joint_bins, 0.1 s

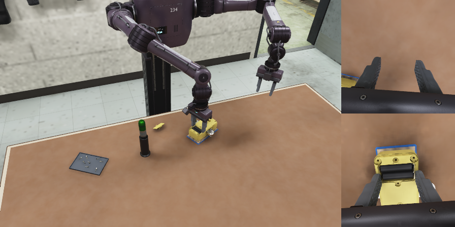R joints 94 -6 -127 69 -56 16 52, 501 41 826, 0 0 -100, -90 -45 0, 54. L joints 101 75 -108 97 -74 5 62, 468 400 931, 9 -11 -99, 77 64 0, 54. Torso joints 744. Base. Camera 1380 -376 1736, -72 23 -65, 31 95 -1

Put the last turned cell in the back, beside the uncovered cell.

129 129 129 129 128 128 128 125 128 128 128 128 128 128 128 125 128 128 128 128
